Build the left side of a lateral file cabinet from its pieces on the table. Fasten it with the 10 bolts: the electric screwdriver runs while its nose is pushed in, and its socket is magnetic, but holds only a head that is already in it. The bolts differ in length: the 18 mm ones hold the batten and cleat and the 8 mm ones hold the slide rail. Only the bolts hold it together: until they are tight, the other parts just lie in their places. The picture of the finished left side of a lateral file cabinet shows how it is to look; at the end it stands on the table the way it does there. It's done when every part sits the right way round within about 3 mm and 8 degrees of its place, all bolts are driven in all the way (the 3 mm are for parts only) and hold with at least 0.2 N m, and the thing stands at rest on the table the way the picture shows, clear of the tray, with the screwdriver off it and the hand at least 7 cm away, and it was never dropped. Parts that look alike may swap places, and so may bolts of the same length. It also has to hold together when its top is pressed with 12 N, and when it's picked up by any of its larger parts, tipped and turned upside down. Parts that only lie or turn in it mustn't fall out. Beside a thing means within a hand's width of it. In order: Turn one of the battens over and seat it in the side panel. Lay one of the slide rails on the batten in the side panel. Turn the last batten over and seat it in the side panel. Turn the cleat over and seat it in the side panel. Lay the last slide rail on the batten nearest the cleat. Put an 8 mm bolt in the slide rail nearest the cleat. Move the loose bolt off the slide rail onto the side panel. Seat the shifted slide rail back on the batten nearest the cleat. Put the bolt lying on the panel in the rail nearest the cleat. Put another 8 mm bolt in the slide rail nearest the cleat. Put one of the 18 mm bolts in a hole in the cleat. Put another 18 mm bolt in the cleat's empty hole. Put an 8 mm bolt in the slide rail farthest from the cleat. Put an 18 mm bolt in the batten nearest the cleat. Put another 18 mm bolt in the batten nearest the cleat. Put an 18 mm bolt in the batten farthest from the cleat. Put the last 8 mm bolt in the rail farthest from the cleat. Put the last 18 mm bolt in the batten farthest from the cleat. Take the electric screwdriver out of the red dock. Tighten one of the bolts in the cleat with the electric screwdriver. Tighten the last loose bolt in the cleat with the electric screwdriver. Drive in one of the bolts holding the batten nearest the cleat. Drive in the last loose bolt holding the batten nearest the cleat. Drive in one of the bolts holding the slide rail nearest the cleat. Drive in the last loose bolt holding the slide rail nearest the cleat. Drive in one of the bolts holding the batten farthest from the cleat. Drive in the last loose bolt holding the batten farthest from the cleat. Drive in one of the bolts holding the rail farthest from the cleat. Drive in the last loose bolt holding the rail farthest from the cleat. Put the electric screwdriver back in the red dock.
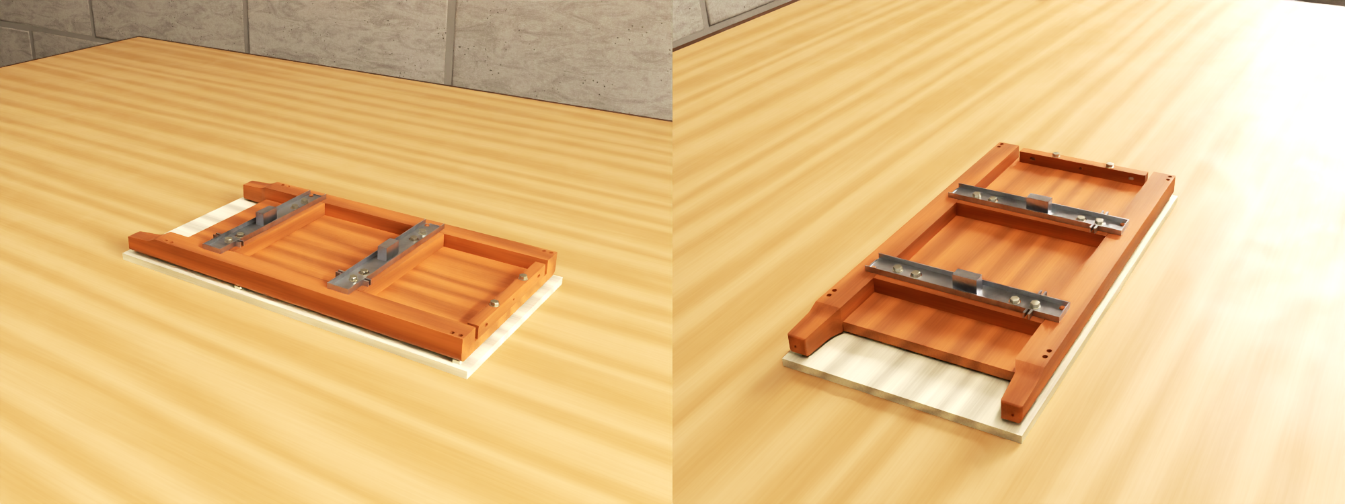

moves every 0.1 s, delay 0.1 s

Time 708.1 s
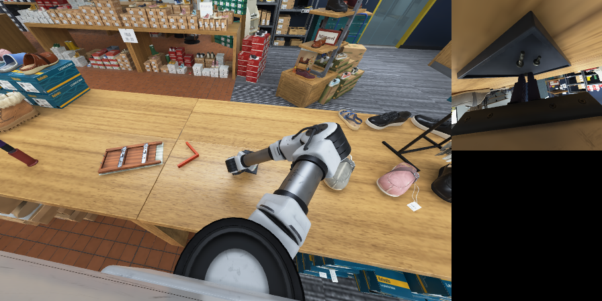C549 R545668382558556559429501570006e565569318 E509550

R494485500500500501500
R487478501500500504500
R476472502499502507500e498480499
R467471504499503510500
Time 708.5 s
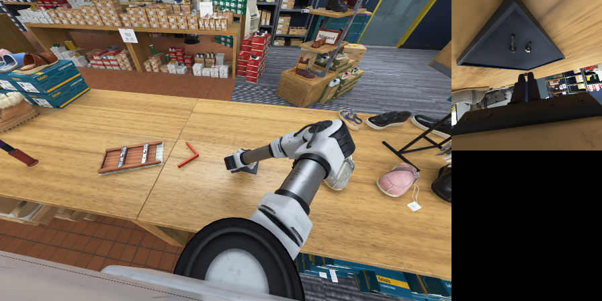C549 R543664382558556559429500570006e565565317 E509550

R458476505499503512500
R454484505498503514500e491496506
R449490505498504516500
R446494505498505516500
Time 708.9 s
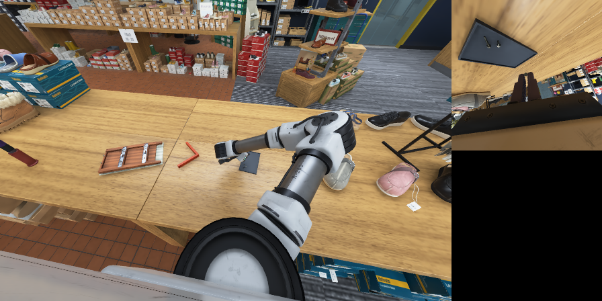C549 R529654384551565556432491573006e563561319 E509550

R444497505497505516500e485511515
R444498506497505516500
R445498506497505516500
R445499505497506516500
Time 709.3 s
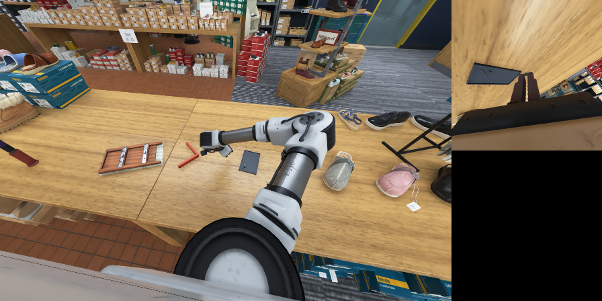C549 R504652386537579549442478578006e557565324 E509550

R445497505496506516500e479514514
R445497505496506516500
R445497506496506515500
R446498506496506515500
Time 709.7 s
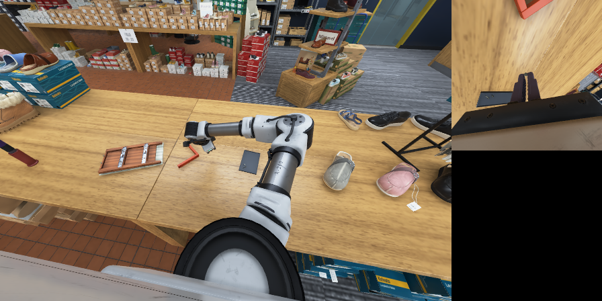C549 R484651388524587543453472584006e548571330 E509550

R445499506495507515500
R444500505494507515500
R444502505494507515500
R446503505495506515500
